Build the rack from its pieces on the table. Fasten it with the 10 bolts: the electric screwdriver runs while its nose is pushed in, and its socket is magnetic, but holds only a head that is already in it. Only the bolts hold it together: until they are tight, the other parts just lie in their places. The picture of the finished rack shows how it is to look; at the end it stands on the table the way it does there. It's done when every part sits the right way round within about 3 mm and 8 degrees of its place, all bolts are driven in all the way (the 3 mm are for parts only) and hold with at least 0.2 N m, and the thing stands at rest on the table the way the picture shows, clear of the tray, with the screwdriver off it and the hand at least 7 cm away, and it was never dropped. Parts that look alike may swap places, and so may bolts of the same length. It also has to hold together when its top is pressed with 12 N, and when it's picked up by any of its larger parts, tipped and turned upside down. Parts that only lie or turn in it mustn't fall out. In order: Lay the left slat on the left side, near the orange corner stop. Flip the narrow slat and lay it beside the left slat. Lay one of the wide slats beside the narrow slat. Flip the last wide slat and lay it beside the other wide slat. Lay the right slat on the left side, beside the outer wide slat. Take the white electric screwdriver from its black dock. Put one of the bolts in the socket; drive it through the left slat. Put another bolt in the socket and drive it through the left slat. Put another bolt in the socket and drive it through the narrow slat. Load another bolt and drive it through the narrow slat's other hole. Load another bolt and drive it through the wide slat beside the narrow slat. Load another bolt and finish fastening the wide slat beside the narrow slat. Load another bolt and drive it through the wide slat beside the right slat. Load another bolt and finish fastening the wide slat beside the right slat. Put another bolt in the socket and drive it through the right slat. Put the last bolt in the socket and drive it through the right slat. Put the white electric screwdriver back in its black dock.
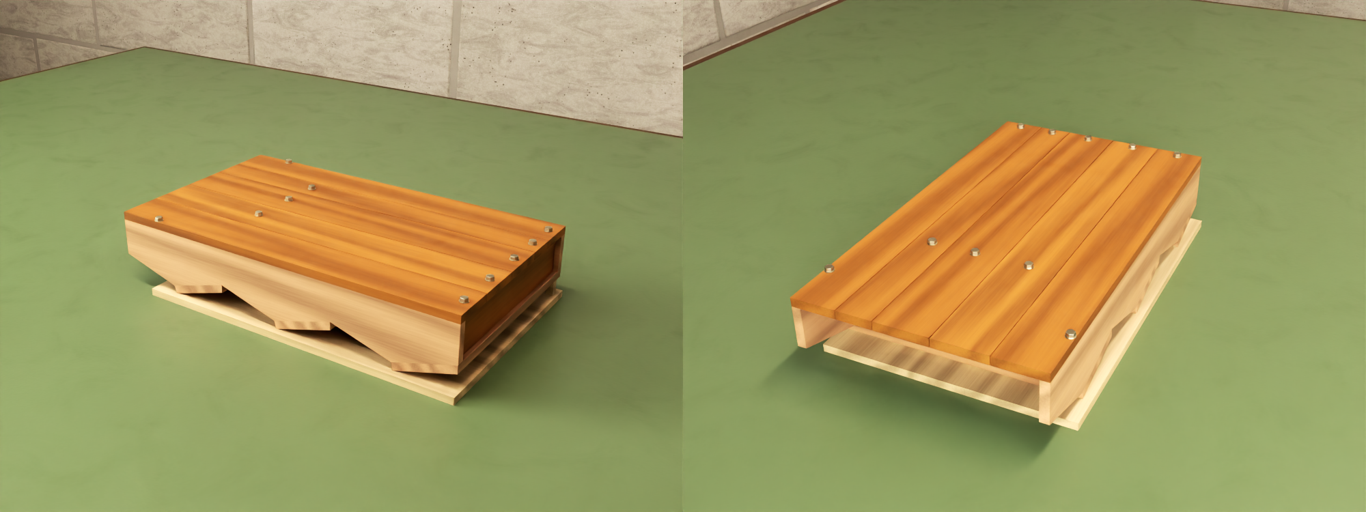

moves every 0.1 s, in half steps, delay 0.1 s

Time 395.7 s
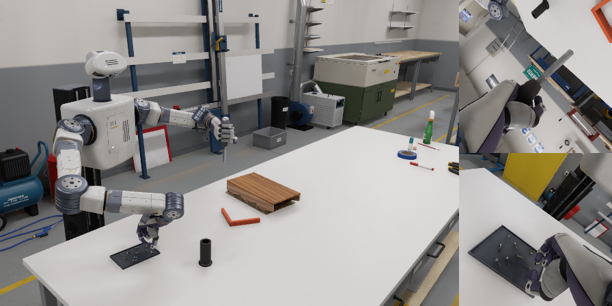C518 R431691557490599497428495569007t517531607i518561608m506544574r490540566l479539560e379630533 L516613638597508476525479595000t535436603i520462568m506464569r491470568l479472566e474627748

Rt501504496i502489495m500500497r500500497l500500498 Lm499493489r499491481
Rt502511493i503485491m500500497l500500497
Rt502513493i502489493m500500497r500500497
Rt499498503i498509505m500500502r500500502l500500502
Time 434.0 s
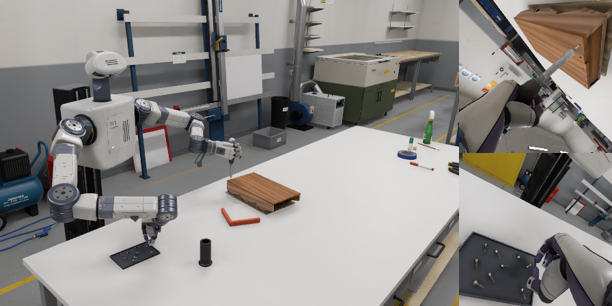C518 R431693564490599500452495588001t518535606i518559608m506544574r490540566l479539559e373638534 L522649698575507566436480574000t535436603i520462568m505463569r491470567l479471565e462632764

hold
hold
Lm501494489
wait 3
Lm500494489
hold
L499500498
hold
L498502501
L498504501m499494489
Ll499488481
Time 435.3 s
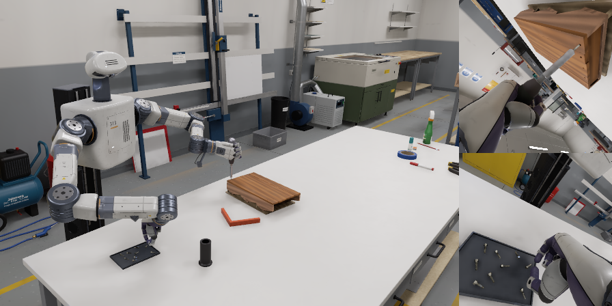C518 R431693564490600500452495588001t518535606i518559608m506544574r490540566l479539559e373638534 L522649698575507566436481574000t535436603i520462568m506464569r491470567l479471565e462632764

L500498500
hold
hold
hold
Lm500494488
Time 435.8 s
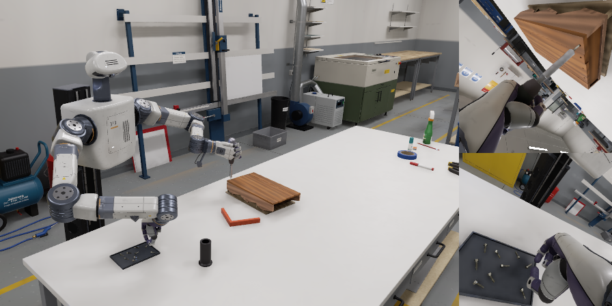C518 R431693564490599500452495588001t518535606i518559608m506544574r490540566l479539559e373638534 L522649698575507566436481574000t535436603i520462568m505464569r491470567l479471565e462632764

Ll498488482
Lr498489486
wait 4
Li500493490
L500500500
L500502500
hold
L500504500m501494488
L500498500
Li501494489
hold
